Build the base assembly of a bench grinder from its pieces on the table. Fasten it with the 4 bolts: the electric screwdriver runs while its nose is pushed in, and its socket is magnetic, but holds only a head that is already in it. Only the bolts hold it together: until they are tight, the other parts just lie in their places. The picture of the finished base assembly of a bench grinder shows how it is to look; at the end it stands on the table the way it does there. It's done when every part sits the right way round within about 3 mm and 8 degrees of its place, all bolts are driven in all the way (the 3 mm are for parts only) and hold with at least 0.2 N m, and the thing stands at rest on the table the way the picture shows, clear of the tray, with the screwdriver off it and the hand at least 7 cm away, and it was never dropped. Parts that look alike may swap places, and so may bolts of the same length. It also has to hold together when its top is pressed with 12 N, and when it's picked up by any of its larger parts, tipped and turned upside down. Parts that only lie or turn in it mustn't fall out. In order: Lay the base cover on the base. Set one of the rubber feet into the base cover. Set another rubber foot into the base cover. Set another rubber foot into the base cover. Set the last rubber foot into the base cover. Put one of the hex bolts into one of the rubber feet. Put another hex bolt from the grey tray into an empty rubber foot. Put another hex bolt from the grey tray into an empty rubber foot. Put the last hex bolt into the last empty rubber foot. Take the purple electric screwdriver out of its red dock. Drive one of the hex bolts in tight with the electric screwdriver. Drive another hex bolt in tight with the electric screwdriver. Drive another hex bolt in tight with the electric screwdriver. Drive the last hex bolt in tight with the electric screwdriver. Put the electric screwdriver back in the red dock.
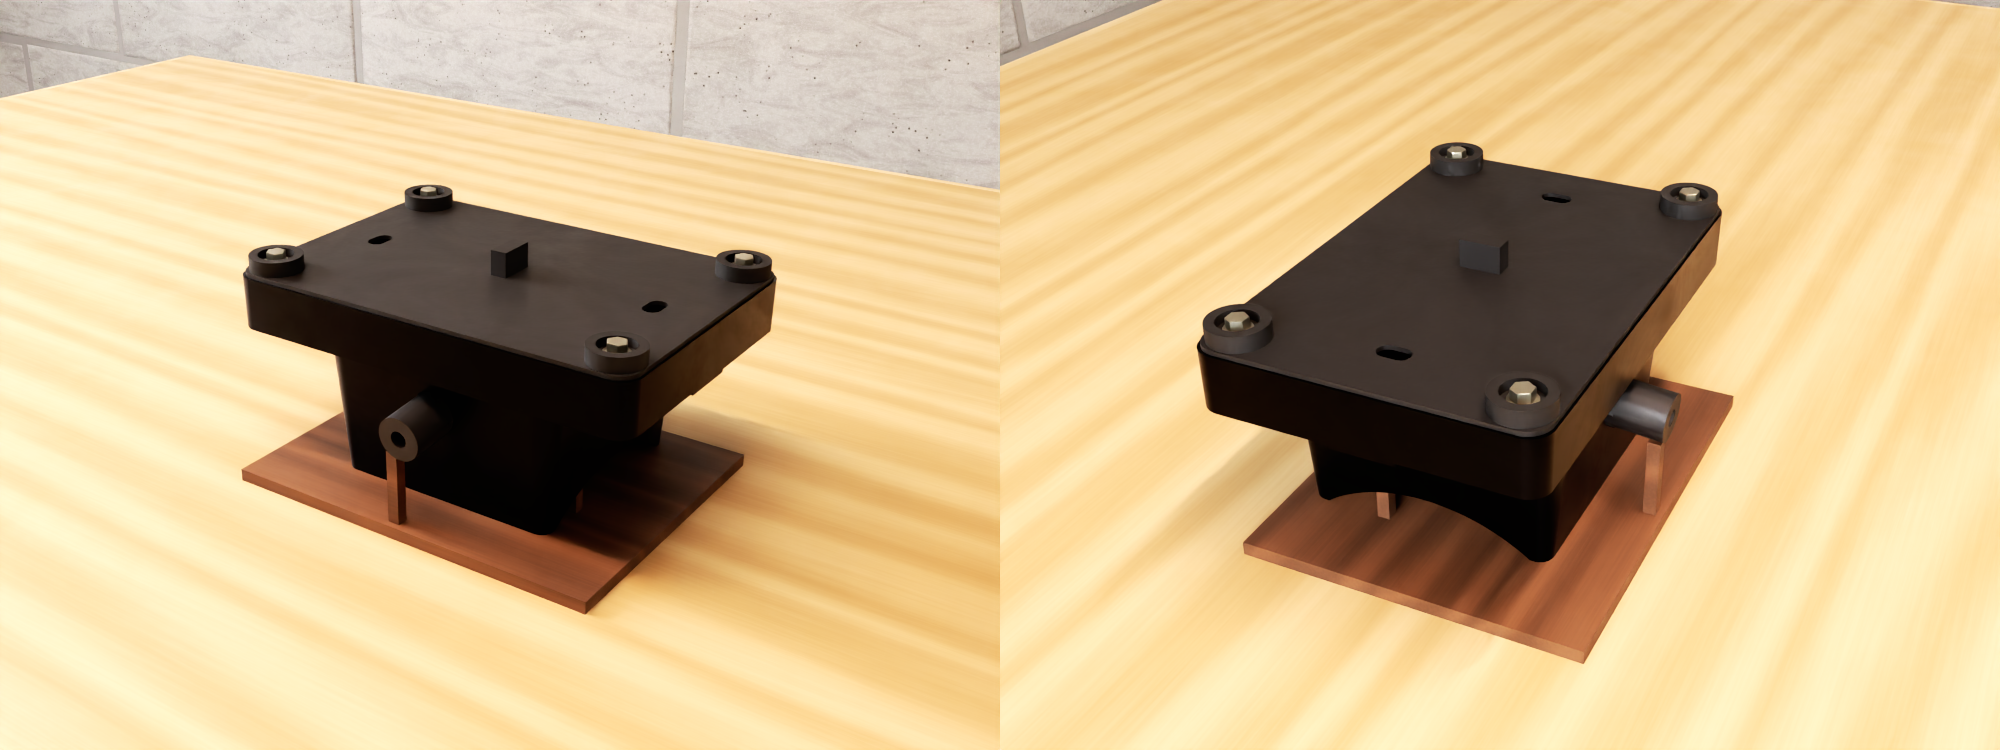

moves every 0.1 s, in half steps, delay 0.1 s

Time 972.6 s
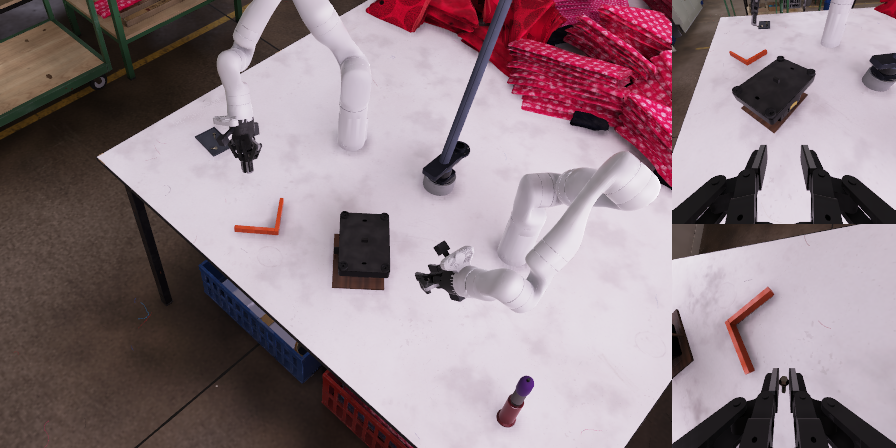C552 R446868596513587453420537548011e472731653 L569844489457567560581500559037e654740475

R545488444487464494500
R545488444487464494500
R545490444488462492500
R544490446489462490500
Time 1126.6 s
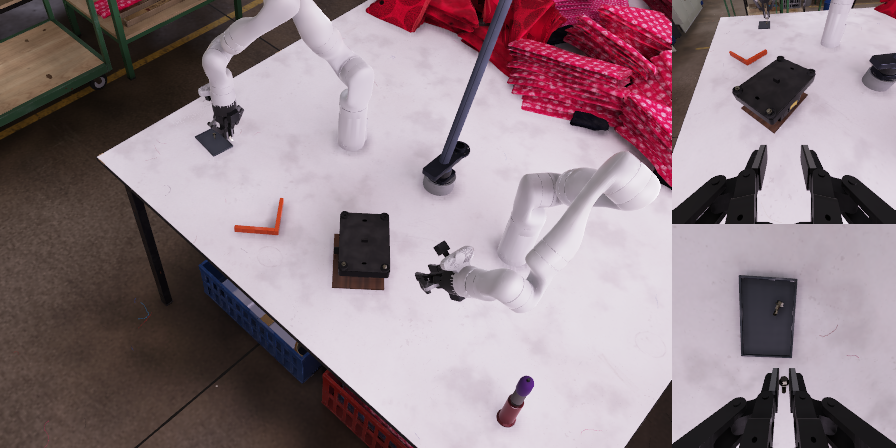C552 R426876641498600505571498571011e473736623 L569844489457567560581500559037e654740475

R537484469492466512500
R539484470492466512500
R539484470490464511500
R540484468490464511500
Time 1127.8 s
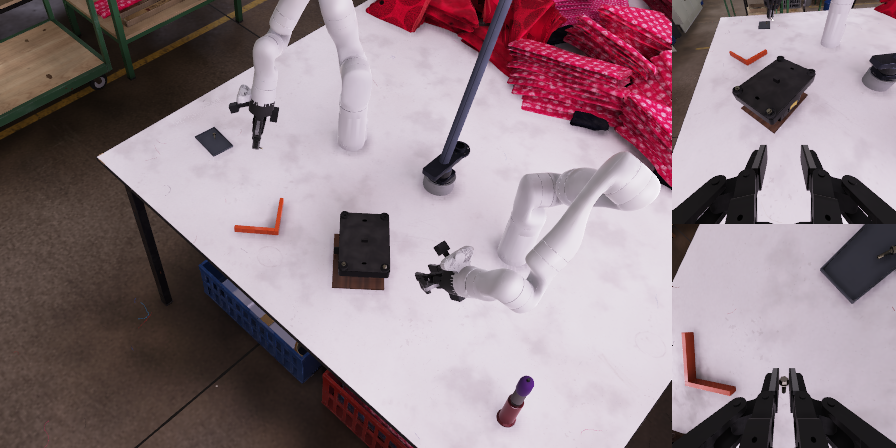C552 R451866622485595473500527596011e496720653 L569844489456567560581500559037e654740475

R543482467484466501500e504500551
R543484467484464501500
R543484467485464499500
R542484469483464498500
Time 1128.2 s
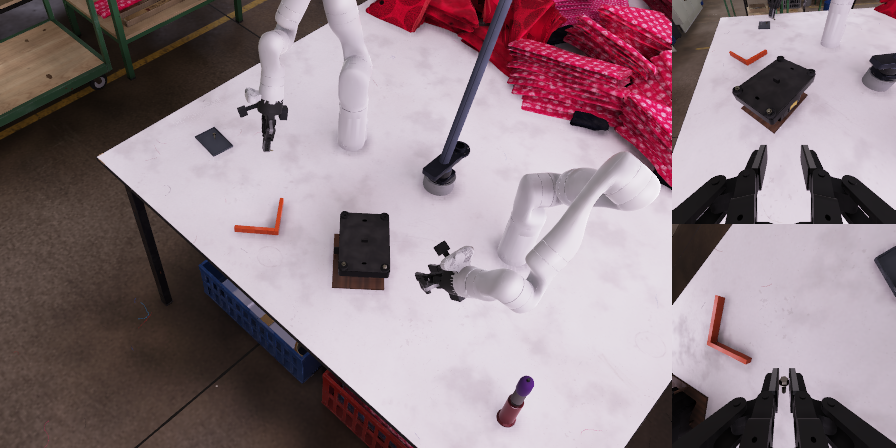C552 R460863615492592461475536590011e499720662 L569844489456567560581500559037e654740475

R540484468484464497500
R542484469484464497500
R542484469485464495500
R542486469485466495500
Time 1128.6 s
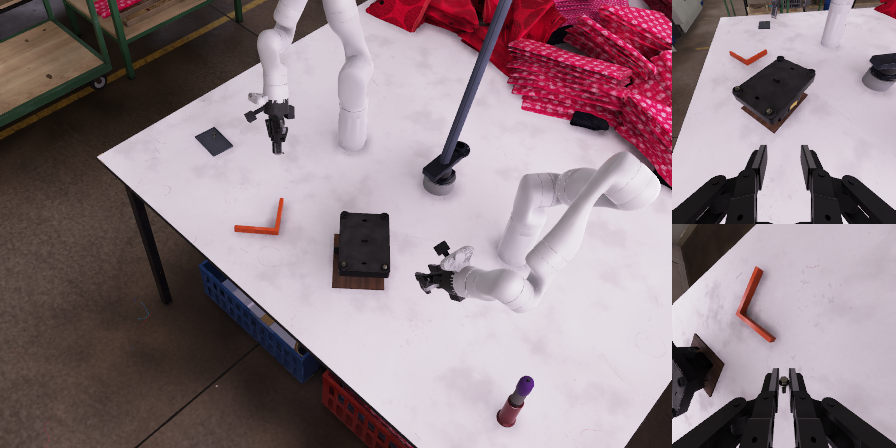C552 R468859609504587451454545576011e498720666 L569844489457567560581500559037e654740475

R542486469486464493500
R543486470486464493500
R543486470486464491500
R543486470486466491500
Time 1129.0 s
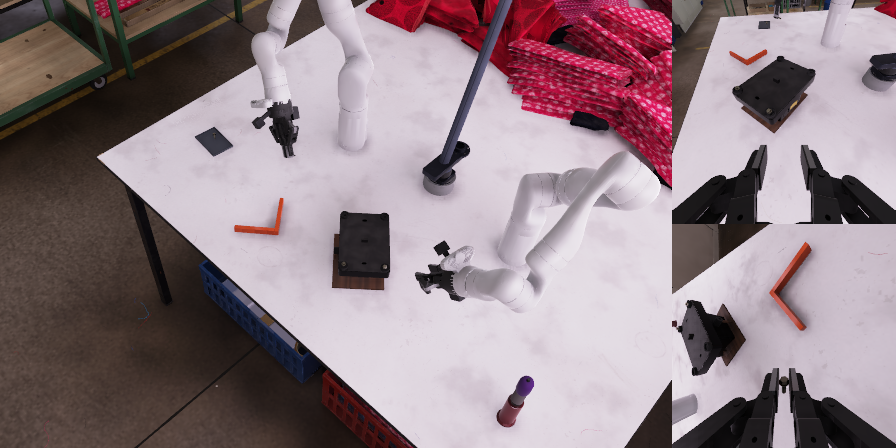C552 R477856603521581446439555557011e492722669 L569844489457567560581500559037e654740475

R543486472488464492500
R543486470489464490500
R543488472490464488500
R543490472490464488500
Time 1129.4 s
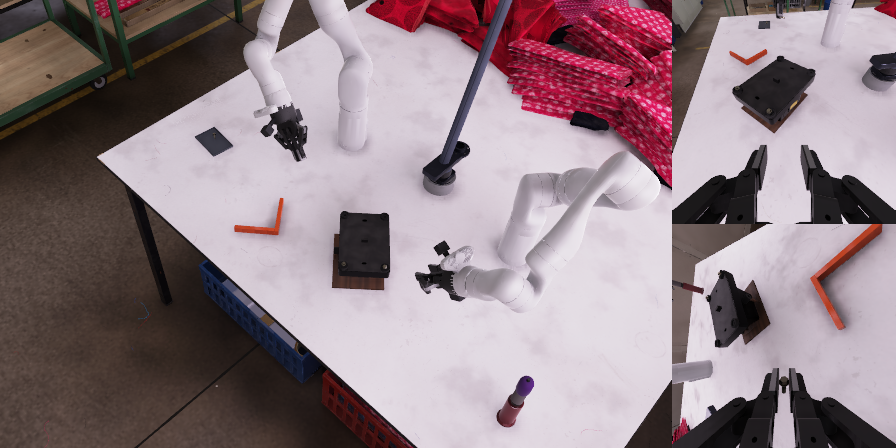C552 R486853597540575447430563535011e484726669 L569844489457567560581500559037e654740475

R543490472490464488500
R543492470491464487500
R543492472493466488500
R545492471492466489500
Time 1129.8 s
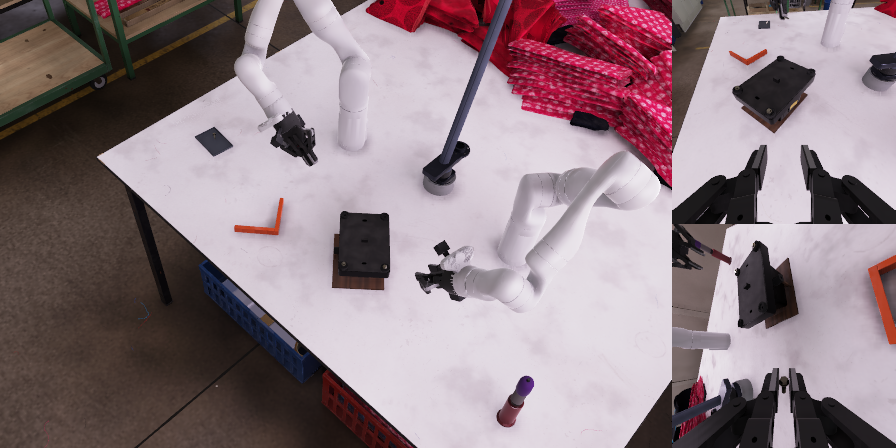C552 R495851591559567455430570513011e471732665 L569844489457567560581500559037e654740475

R546492469488468497500
R544496468482472505500
R543496465476478513500
R545498466474480516500
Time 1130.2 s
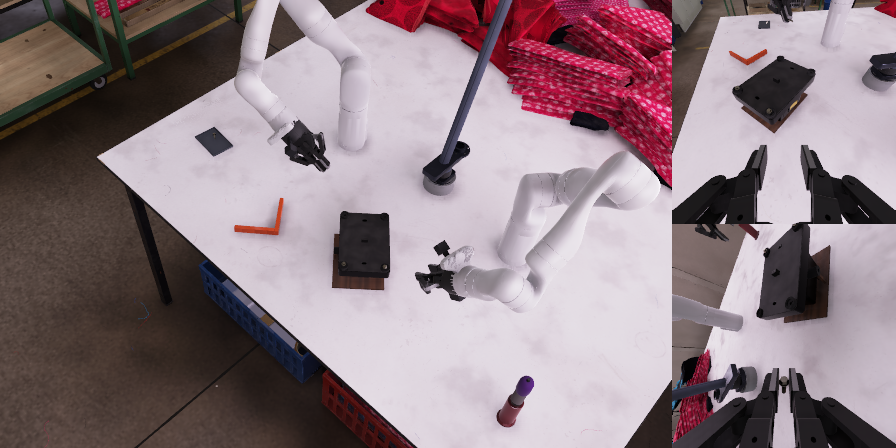C552 R504850584568563463430570490011e463737659 L569844489457567560581500559037e654740475

R543500465472482516500
R544500468471482515500
R545500466469482514500
R545502466468482511500
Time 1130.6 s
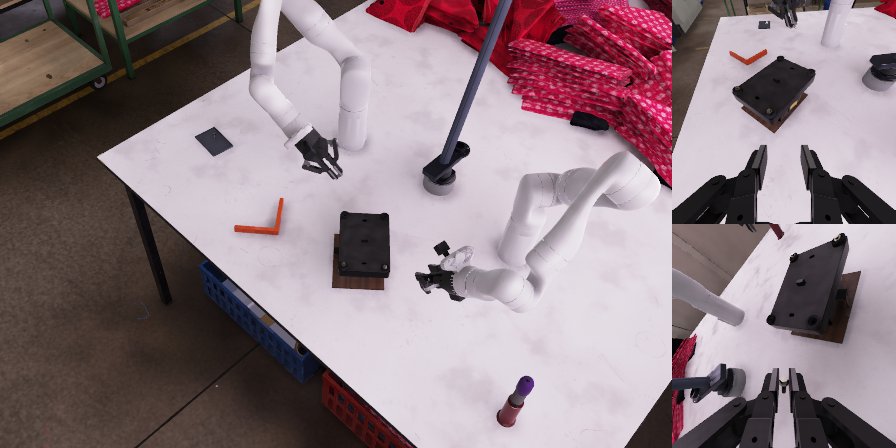C552 R513850577567563460426558466011e461738658 L569844489457567560581500559037e654740475

R543502465467482508500
R544504468467482508500
R545504466468482507500
R545504466467482504500
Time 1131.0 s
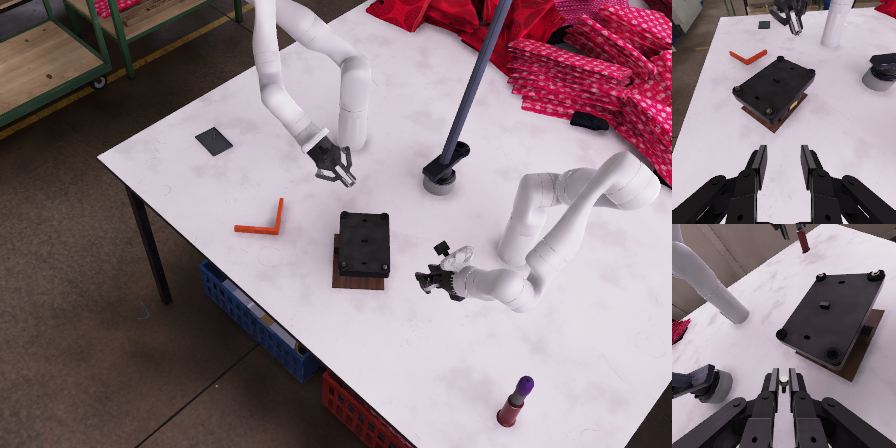C552 R523851570569558456429543444011e452746656 L569844489457567560581500559037e654740475

R545504466466480501500
R547506467467480500500
R548506465467482500500
R547506467468482498500
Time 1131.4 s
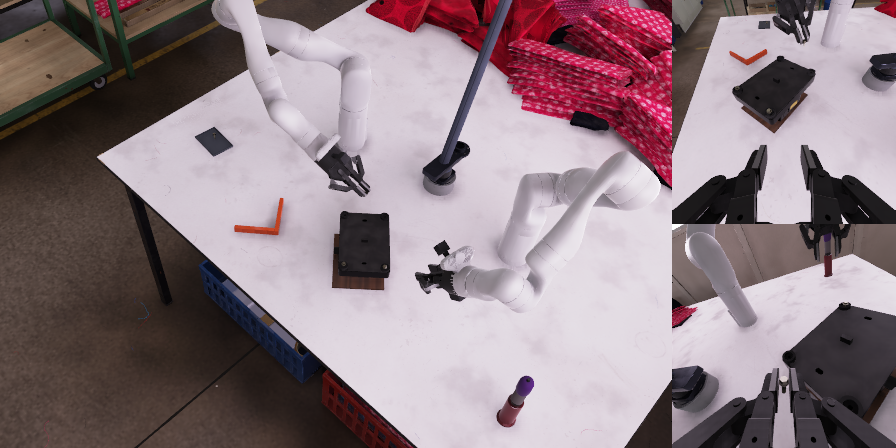C552 R533852562575547454438527426011e437764651 L569844489457567560581500559037e654740475

R547506467467482495500
R545508466468480493500
R538512472469480491500
R530518479471482491500
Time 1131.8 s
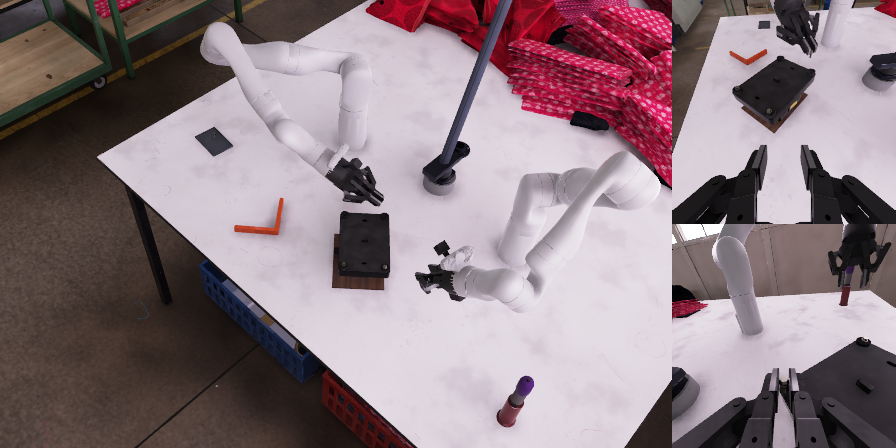C552 R542853555583534456450510414011e426788641 L569844489457567560581500559037e654740475

R517524488476486490500
R506524496484488492500
R500516500
R500506500498498499500
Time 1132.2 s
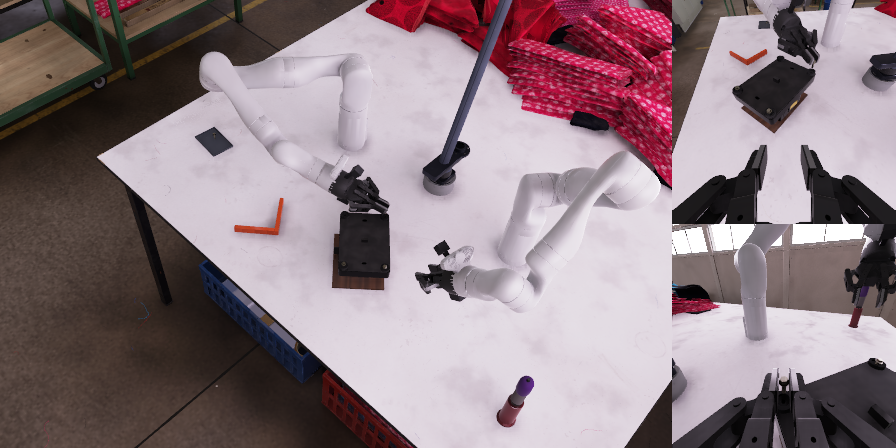C552 R546858553589522460459499409011e422809636 L569844489457567560581500559037e654740475

hold
hold
hold
hold
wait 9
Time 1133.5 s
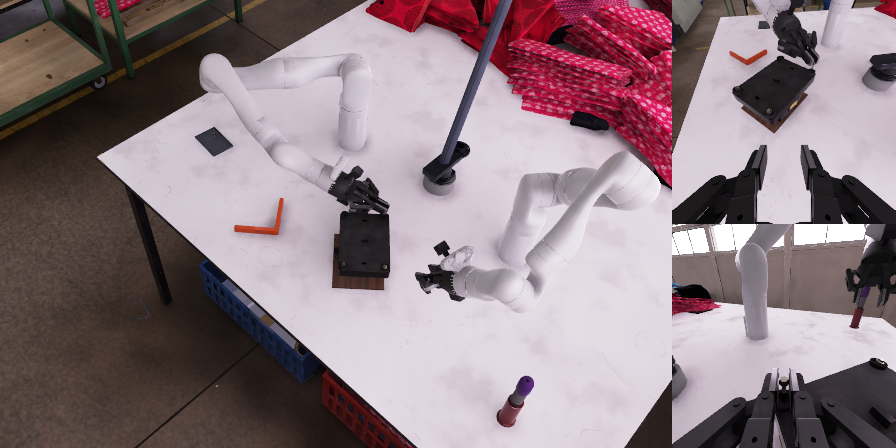C552 R546858553589522460459499409011e422810636 L569844489457567560581500559037e654740475

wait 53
R500502500
R499508502
R497512501
R497510501
R499508502
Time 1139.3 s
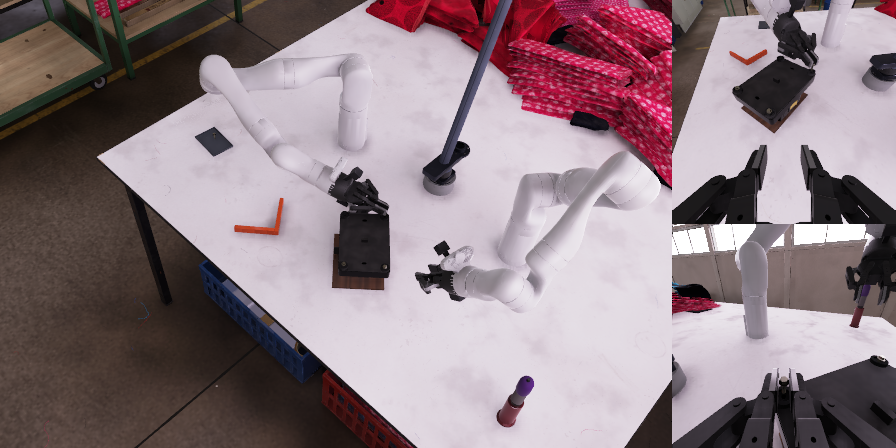C552 R545860553589522460459498409011e422812636 L569844489457567560581500559037e654740475

R502506501
R500506500
hold
hold
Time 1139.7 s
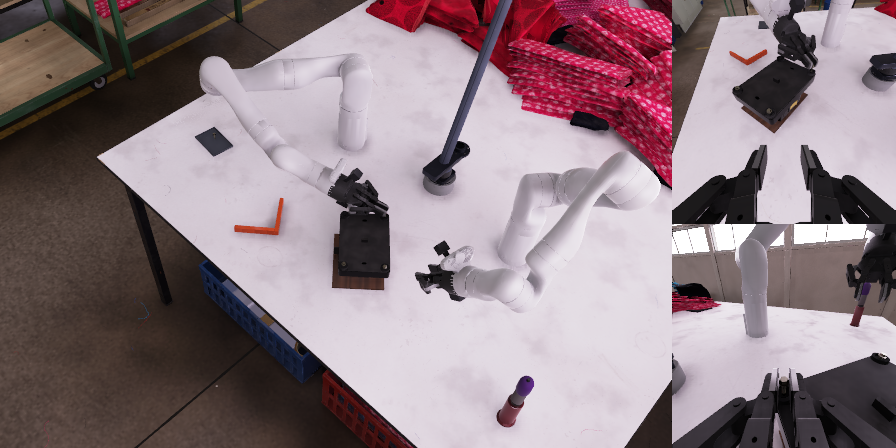C552 R545861554589522460459499409011e422813636 L569844489457567560581500559037e654740475

hold
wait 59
R500502500
R500504500
R500504500
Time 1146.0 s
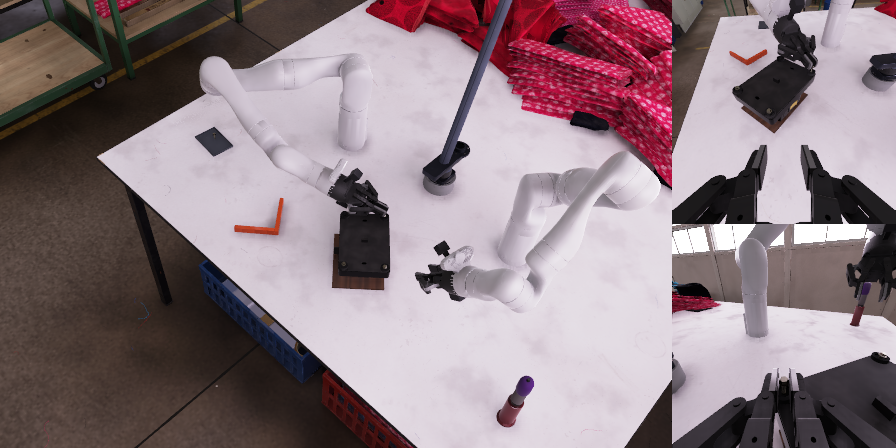C552 R545861554589522460459499409011e422813636 L569844489457567560581500559037e654740475

R500504500
hold
hold
hold
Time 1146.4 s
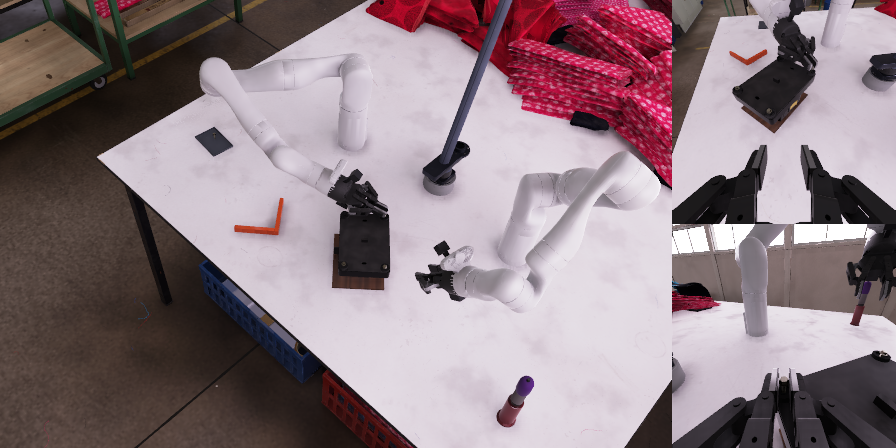C552 R545862554589522460459499409011e422814636 L569844489457567560581500559037e654740475

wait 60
R501502498
R500504500
R500504500
R500504500
R500504500
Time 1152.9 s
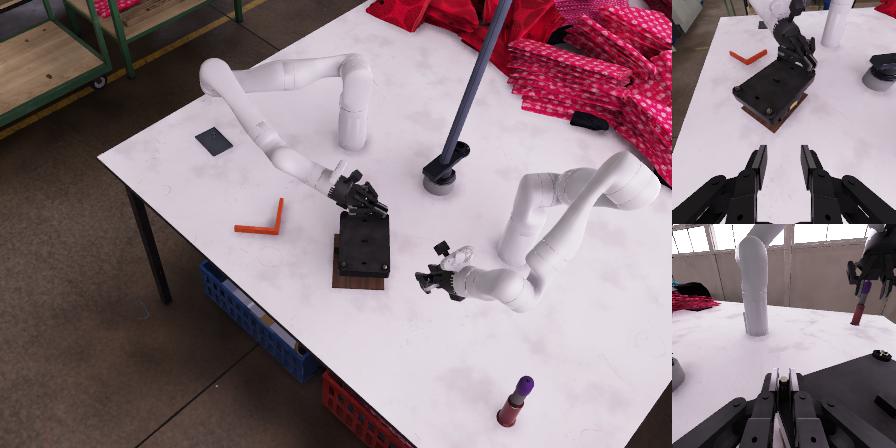C552 R545862553589522460459499409011e422814636 L569844489457567560581500559037e654740475

R500504500
hold
hold
hold
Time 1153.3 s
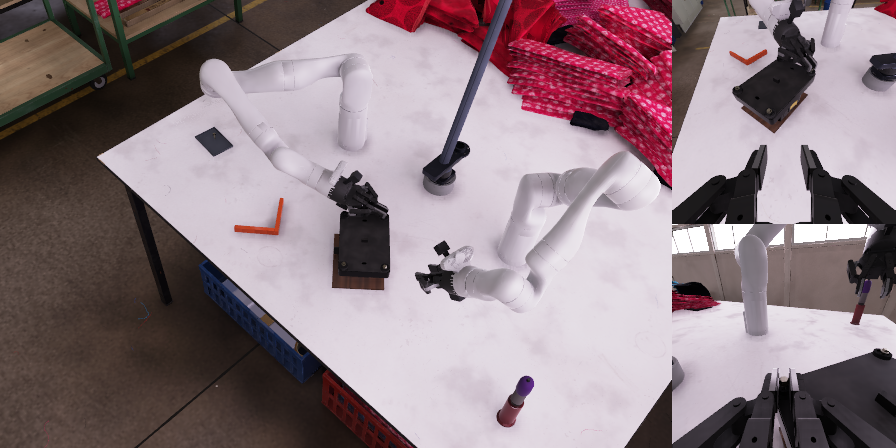C552 R545863553589522460459499409011e422815636 L569844489457567560581500559037e654740475

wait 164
R500500500500500500514
R500500500500500500510
hold
hold
R500498500
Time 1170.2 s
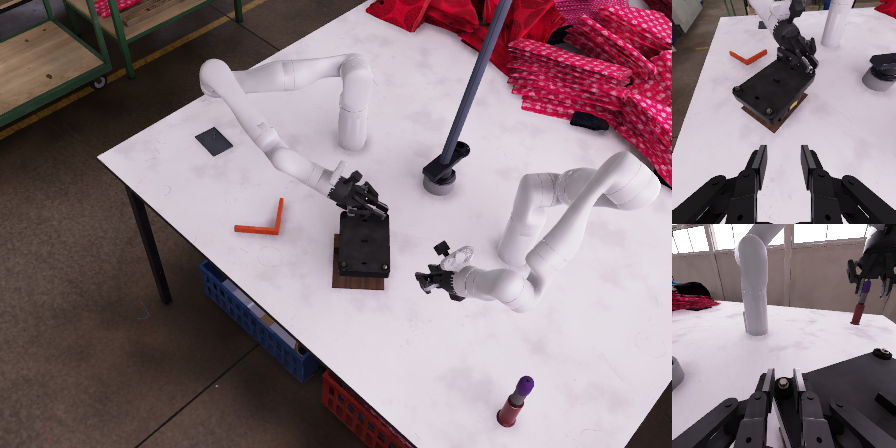C552 R545863553589522460459499409021e422815636 L569844489457567560581500559037e654740475

R497486501
R494472504
R483468512509506504500
R472474522520514510500
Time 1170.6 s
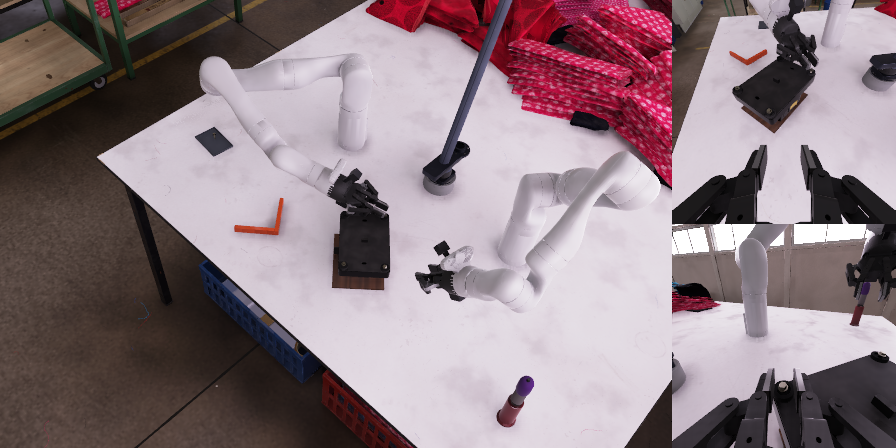C552 R545860554589522460459499409021e422812637 L569844489457567560581500559037e654740475

R460484527528520511500
R456490532531520510500
R455492534533520509500
R454490535533520509500
